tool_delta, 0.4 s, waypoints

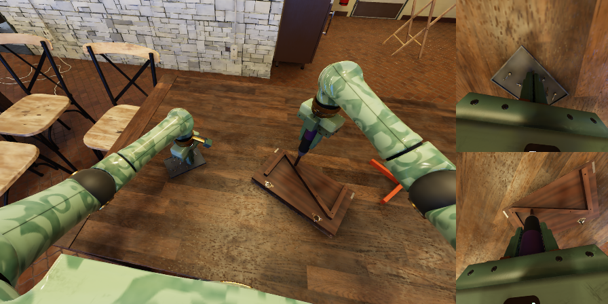R 252 451 391, -1 100 -1, 58 0 -81, 33. L -148 613 427, 0 100 0, -47 0 -88, 2. Base. Camera 1395, 0 79 61, 100 0 0

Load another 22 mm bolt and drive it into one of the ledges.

R501500505500500500489 L500499474500501502499 B500500500
